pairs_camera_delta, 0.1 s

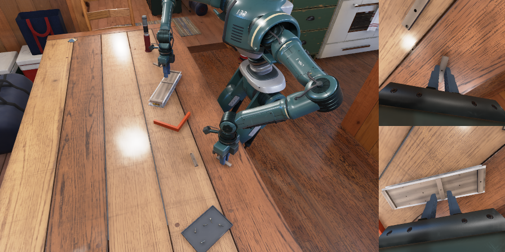R -122 -286 1363, 0 72 69, 27 -66 70, 25. L 141 138 1014, 1 72 69, 66 -52 54, 13. Base. Camera 822, 0 -72 -69

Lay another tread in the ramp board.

R: position x=-1 y=-32 z=-2 rotation rx=+0.0 ry=+0.0 rz=+0.1 | L: position x=-2 y=-24 z=-17 rotation rx=+0.0 ry=-0.3 rz=-0.4 grip=-4 | base forward=+0 left=+0 turn_left=+0.0
